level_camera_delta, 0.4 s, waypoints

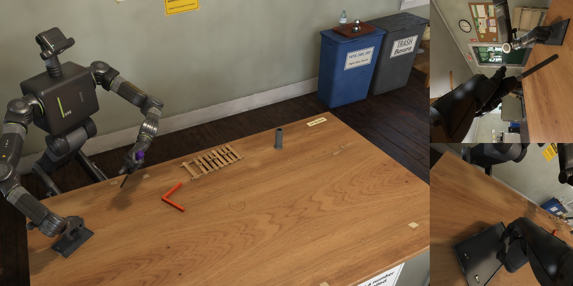R -637 1222 1036, 4 100 1, 6 -2 100, 0, tips 17 41 103, 19 53 109, 6 45 63, -10 43 56, -22 42 51. L -353 1000 1153, 32 55 -77, 76 34 56, 0, tips 64 -97 79, 21 -29 72, 5 -27 62, -11 -25 57, -29 -45 74. Base. Camera 2001, -3 59 80, 100 5 0

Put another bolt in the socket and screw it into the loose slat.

R494519492498500505500t502511495i504483486m500500500r500500500l501499501 L500499500500500500500t500500501i501500496m500499499r500499497l500500500 B500500500
